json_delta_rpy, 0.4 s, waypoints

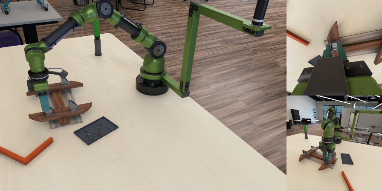R 527 66 84, 0 0 -100, -11 -99 0, 24. Camera 602 977 674, -42 -74 -54, -88 47 3

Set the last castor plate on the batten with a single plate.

{"arm": {"position": {"x": 0.5, "y": 1.0, "z": -1.1}, "grip": 0.00}}
